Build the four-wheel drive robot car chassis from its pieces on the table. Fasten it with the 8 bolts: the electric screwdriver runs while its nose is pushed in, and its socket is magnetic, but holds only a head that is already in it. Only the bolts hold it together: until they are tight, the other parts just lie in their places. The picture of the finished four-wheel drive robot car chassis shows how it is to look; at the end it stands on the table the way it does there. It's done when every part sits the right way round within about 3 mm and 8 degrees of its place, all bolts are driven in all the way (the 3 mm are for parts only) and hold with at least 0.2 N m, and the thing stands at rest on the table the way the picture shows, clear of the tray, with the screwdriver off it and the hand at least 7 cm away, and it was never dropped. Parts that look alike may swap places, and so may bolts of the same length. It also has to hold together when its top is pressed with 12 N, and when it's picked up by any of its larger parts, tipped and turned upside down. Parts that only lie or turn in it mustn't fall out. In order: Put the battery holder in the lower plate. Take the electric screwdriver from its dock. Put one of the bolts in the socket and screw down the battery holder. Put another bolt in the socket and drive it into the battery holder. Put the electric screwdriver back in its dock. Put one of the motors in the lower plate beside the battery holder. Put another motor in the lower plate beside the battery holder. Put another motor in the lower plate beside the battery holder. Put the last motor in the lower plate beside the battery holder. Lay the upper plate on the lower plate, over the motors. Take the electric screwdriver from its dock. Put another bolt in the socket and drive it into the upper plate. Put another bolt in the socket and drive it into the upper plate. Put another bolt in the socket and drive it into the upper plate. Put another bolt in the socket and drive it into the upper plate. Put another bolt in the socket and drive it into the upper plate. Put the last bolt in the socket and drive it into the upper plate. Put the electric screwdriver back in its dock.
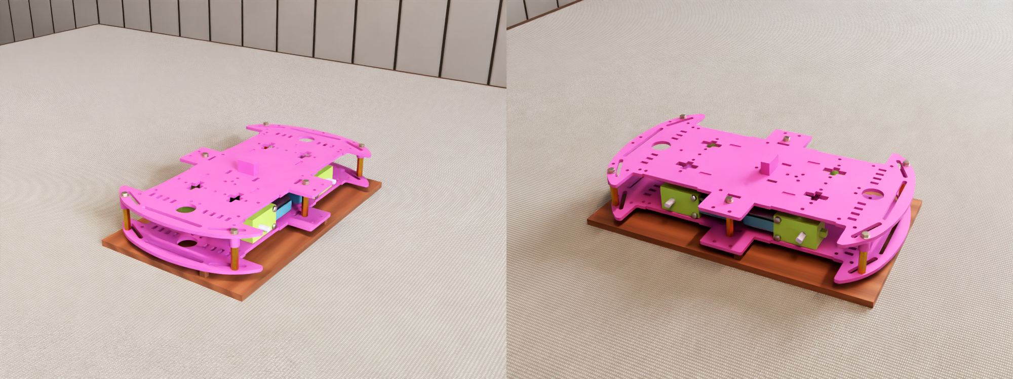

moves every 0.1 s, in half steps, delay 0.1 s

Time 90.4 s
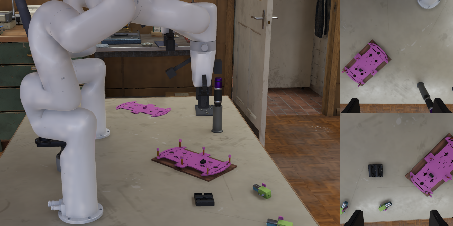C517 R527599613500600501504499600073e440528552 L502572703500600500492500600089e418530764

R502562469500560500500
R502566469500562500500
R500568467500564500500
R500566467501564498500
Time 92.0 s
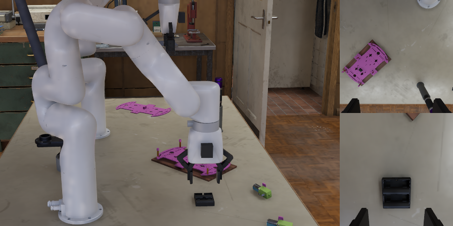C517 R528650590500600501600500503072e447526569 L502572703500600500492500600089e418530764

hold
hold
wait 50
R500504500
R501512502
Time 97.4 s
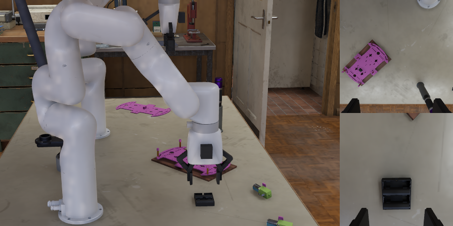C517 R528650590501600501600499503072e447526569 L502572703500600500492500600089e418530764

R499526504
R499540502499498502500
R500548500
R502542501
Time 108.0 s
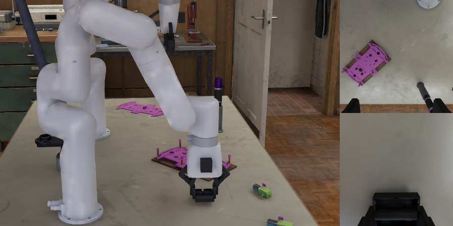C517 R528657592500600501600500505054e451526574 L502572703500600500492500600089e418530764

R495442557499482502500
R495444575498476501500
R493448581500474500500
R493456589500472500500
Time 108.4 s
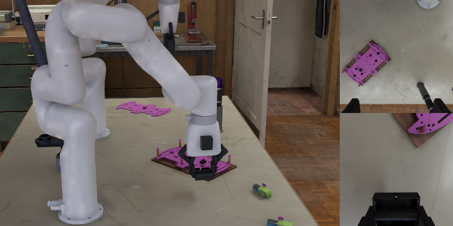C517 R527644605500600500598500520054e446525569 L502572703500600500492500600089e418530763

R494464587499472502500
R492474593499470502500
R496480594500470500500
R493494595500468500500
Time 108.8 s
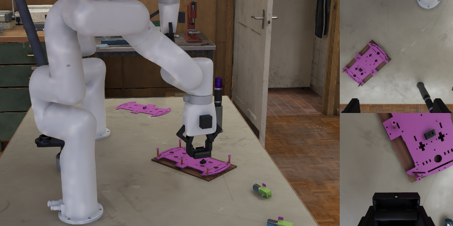C517 R525637628500600500590500544054e448526576 L502572703500600500492500600089e418530763

R494504594501470498500
R490516593502472501500
R492522595502472501500
R494534585501472498500e516520572
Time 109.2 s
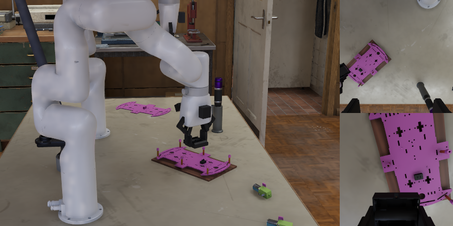C517 R524639646500600500579500561054e453528588 L502572703500600500492500600089e418530763

R497544574501476498500
R499554549501484498500
R500556525502492499500
R500546506
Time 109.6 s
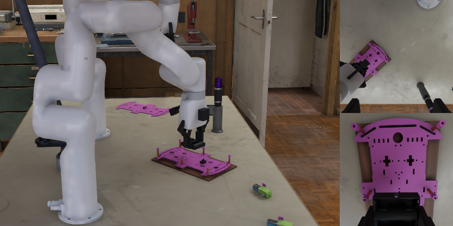C517 R523651661500600500568500573054e456533602 L502572703500600500492500600089e418530763

R502530499
R502514499500500500500
hold
hold
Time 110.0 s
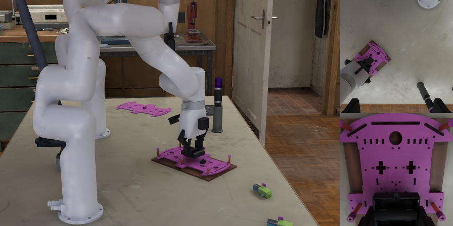C517 R523655661500600500568500573054e457534604 L502572703500600500492500600089e418530764

hold
hold
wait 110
R500504500
R500514500
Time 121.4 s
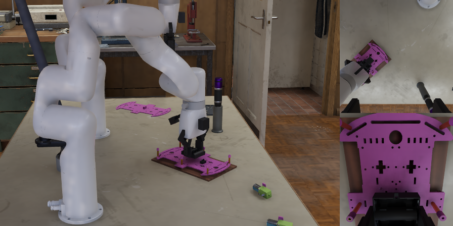C517 R523655661500600500568499573054e458534604 L502572703500600500492500600089e418530764

R498520499
R499516502501498498500
R501512502
R498510499
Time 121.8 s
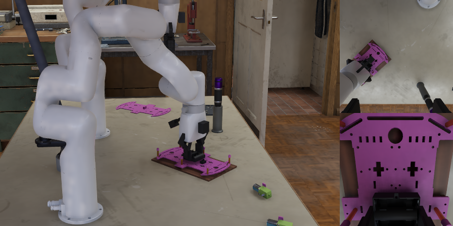C517 R523659661501600500567499574054e458536606 L502572703500600500492500600089e418530764

R498506499
R498504499
hold
hold
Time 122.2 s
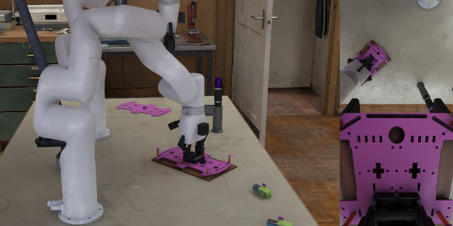C517 R523660661501600501568499574054e459536606 L502572703500600500492500600089e418530764

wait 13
R498502499499500502514
R498502499499500502511
hold
hold
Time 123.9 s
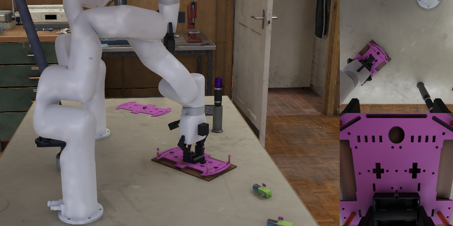C517 R523660660500600500567500574060e459536607 L502572703500600500492500600089e418530764

R502498501
hold
R502494501
R500488500
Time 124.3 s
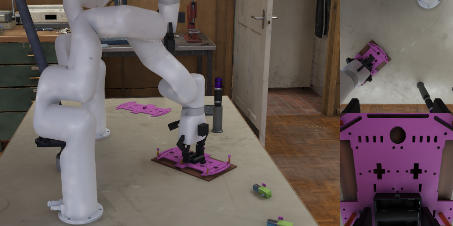C517 R523659661500600500568499574065e459536606 L502572703500600500492500600089e418530764

R500474500
R498460499
R498452499
R500458500
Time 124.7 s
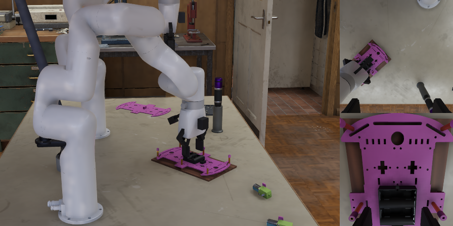C517 R522651661501600501567499574065e456533602 L502572703500600500492500600089e418530764

R500468500
R501476502
R500488500
hold
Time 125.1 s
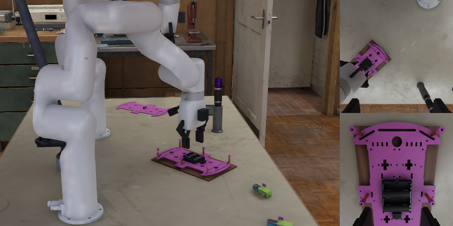C517 R522646661500600500567499574065e455532599 L502572703500600500492500600089e418530764

hold
hold
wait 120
L502502501500498500467
R496496491 L507508504506494502500
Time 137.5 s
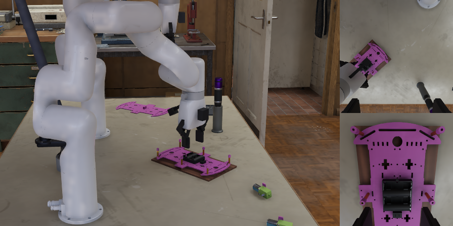C517 R522646661500600500567499574065e455532599 L502572703500600500491500600089e418530763

R491490479 L517518507512486501500
R483480462 L532532513522472502500
R474474448 L544544520531460500500
R471470437 L550552523537456499500
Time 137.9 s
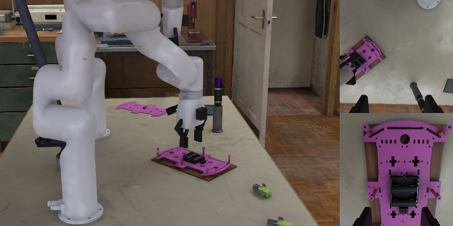C517 R519642653501600501568499574065e452528590 L509579706497599515472485595058e422527754

R465468429 L557554527541452494500
R464468426 L554556524542452490500
R465470429 L554554524543454486500
R470472440e470502418 L554558524545456485500
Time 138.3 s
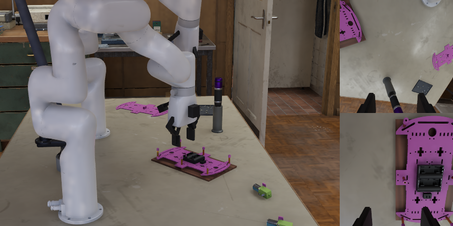C517 R512636639501600501567499574065e444525570 L520590711492591540442463573056e434526735

R477476455 L555558525544458481500
R483484469 L554558524545460477500
R493490480 L554558524546462473500
L554556524545466470500
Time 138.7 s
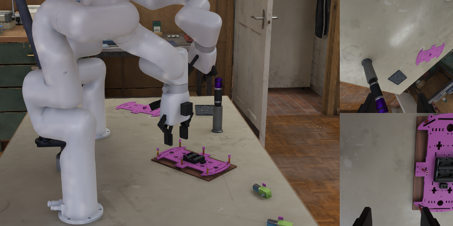C517 R507632630501600501567499574065e440526559 L532603717487574566418455535056e449532717

R501498498 L555556525546468469500
L557560525546470467500e564572415
L555558525547474465500
L555556525549478463500
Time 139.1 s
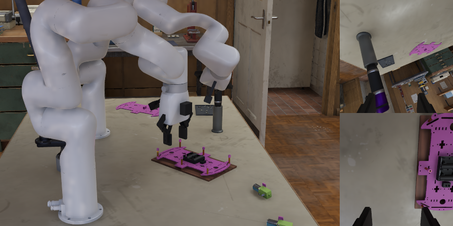C517 R507631629500600501567499574065e440526559 L546617723483548586403475495056e463547700

L549552525545482464500
L535546538534488472500
L519534544523494483500
L509518537511498490500
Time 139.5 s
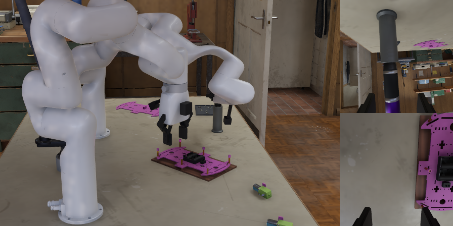C517 R507631629500600500567499574065e440526559 L554626731481527594402499481056e473563692

L498514522
L499502510
hold
hold
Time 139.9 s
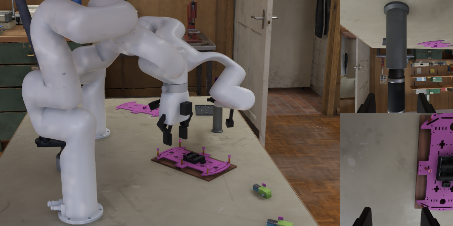C517 R507631629500600501567500574065e440526559 L554628735481526595402500481056e473563693

hold
hold
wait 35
L499500502
L499502510
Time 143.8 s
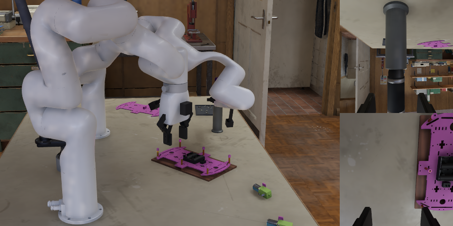C517 R507631629500600500567500574065e440526559 L554628734482526595402500481056e473563693

L498502522
L494506540
L490508547
L491508541
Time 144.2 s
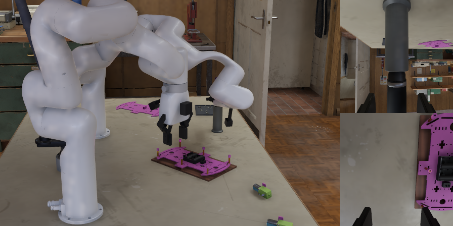C517 R507631629500600501567500574065e440526559 L553629741481526595402500481056e473560695

L494506531
L494506523
L498504516
L498504506
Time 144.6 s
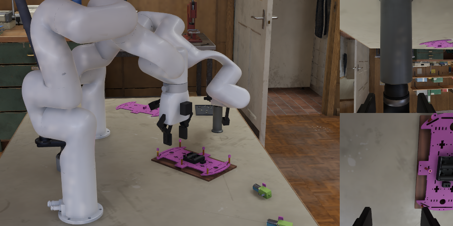C517 R507631629500600501567499574065e440526559 L551630747481526595402500481056e473558696

hold
hold
L500500500500500500463
L500500500
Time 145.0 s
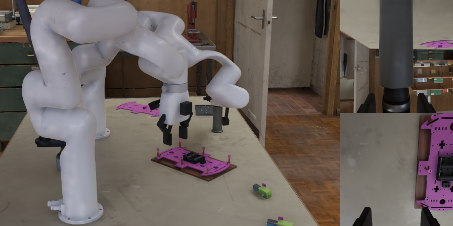C517 R507631629500600500567500574065e440526559 L551631748482526595402500481053e473558696

hold
hold
hold
hold
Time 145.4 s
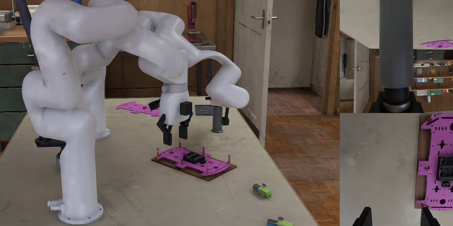C517 R507631629500600500567500574065e440526559 L551631748482526595402500481031e473558696

hold
hold
hold
hold
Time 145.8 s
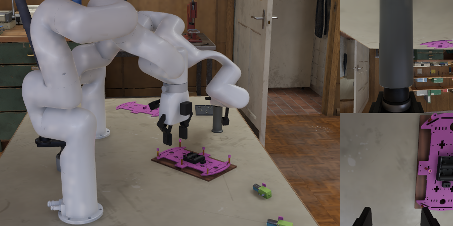C517 R507631629500600500567500574065e440526559 L551631748482526595402500481031e473558696

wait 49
L500494500
L500482500
L500460500
L502434501
L501418502
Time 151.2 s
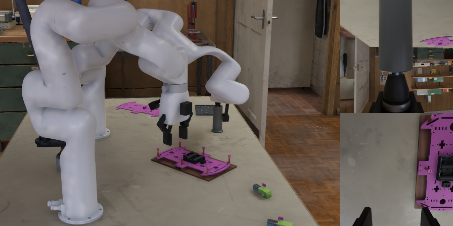C517 R507631629500600500567500574065e440526559 L551623748482526595402500481031e470555698

L501412502e475468510
L501418502
L501422498
L498428493499496498500
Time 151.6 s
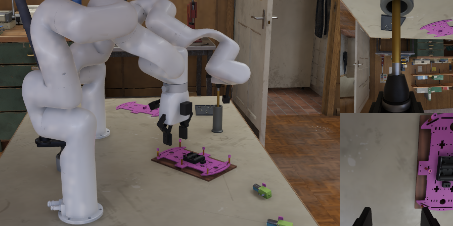C517 R507631629500600500567500574065e440526559 L551605748482527595402500481031e465548701

L493432486495490495500
L486454474488478489500
L476484458482460483500
R501496504500504500491 L470510449478450480500
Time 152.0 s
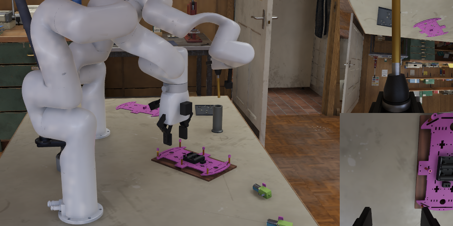C517 R507631629500600500567500574065e440526559 L548595742469537588407506465031e467548702

R503486511500512500500 L467522444476444481500
R504470524500524500500 L468522440478442482500
R508450539500538500500 L470522440479440484500
R509438554500548500500 L471522439481440487500
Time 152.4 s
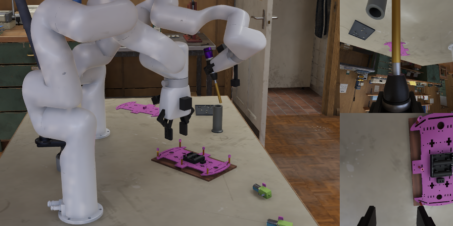C517 R508625635500600501580499560056e440526561 L541599729444556561431509429031e476556704

R508432562500556500500 L470520442484438490500
R508430564500558500500 L468520440484436492500
R512426563500558500500 L468518442485436496500
R512426563499558502500 L470514442486436498500e499486520
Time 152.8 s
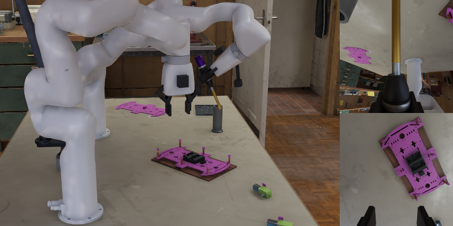C517 R510609648501600501598499520056e442525569 L534603716428565525470504405031e481558709

R513424568500558500500 L472514441485436502500
R512430563500558500500 L472514441486438505500
R512430565500558500500 L472516441488434507500
R513432561499558502500 L473516439487436509500
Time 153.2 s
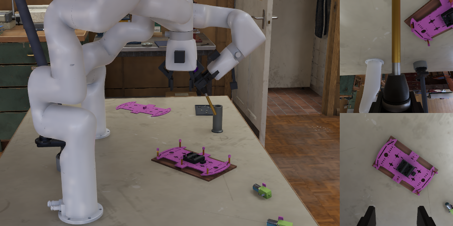C517 R513593663500600500597500475056e446526579 L528607703424563483518495402031e477551712

R511432561499558502500 L474514441486438513500
R512440557500554500500 L475514440485438517500e460464502
R510464548500546500500 L473514439484438521500
R507492535500532500500 L473512437484440523500
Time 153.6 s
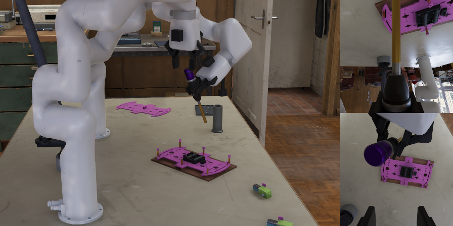C517 R515581675500600500579500439056e451528591 L522610690434550445559490420031e468543713

R504510518500514500500 L476512442485442525500
R503514505 L477512446485450525500
L481512456486458523500
L484508467487466517500
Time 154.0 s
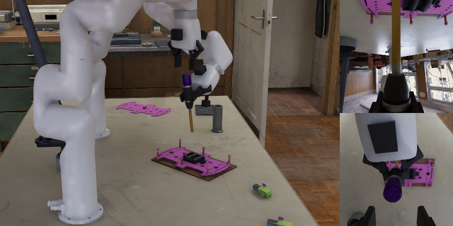C517 R516583677500600500575500434056e452529593 L517612678454531417587497451031e460537716

L490506477491478512500
L495504488496488507500
L497502495
L498498499499498502500
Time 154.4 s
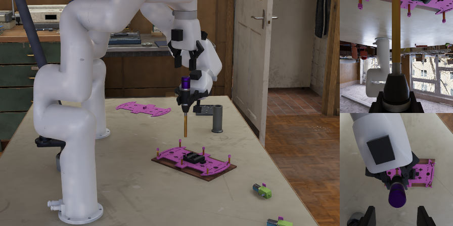C517 R516583677500600500575500434056e452529593 L516613676459526413591500458031e458535717

hold
L500500500
hold
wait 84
R500508500
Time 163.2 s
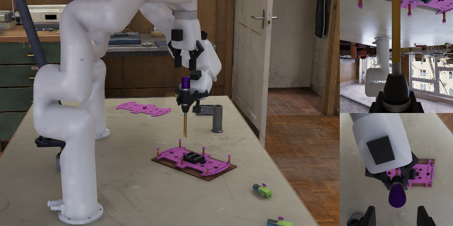C517 R516583677500600500575500434056e452529593 L516613676459526412591500458031e458535717

R502518501
R502534499
R504548499
R502554501498502501500
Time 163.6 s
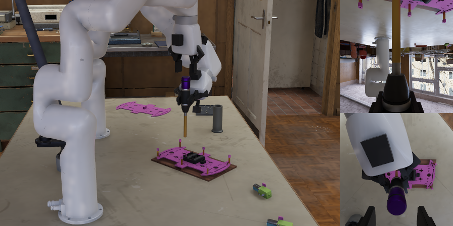C517 R517591677499600500575500434056e452529593 L516613676459526412591500458031e458535717

R502554501
R500544500
R502534501
R500526500
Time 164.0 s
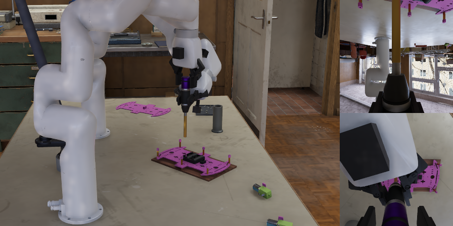C517 R517600677499600499575500434056e453529594 L516613676459526412591500458031e458535717

R501520498
R500510500
hold
hold
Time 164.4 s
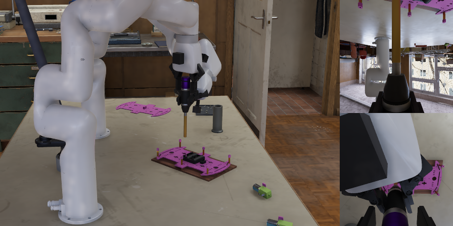C517 R517602677499600499575500434056e453529594 L516613676459526412591500458031e458535717

R500500500500498500463
hold
hold
hold
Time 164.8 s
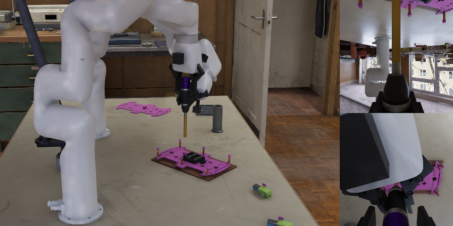C517 R517602677499600499575500434050e453529594 L516613676459526412591500458031e458535717

hold
hold
hold
hold
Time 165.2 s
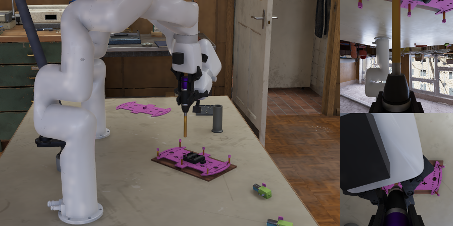C517 R517602677499600499575500434032e453529594 L516613676459526412591500458031e458535717

hold
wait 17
L500500500500500500519
hold
hold
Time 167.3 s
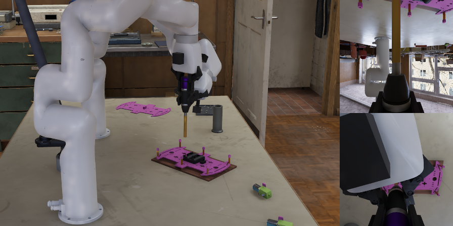C517 R517603677499600499575500434032e453529594 L516613675459526412591500458031e458535717

R500498500
L500500500
hold
hold
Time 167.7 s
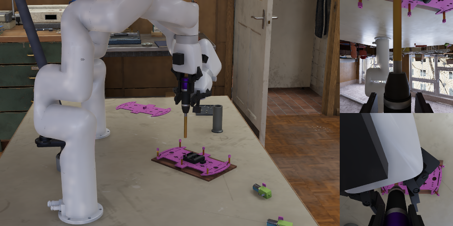C517 R517603677499600499575500434032e453529594 L516613675459526412591500458050e458535717

L503498505e502502494
L507494514
L514490526
L519490538
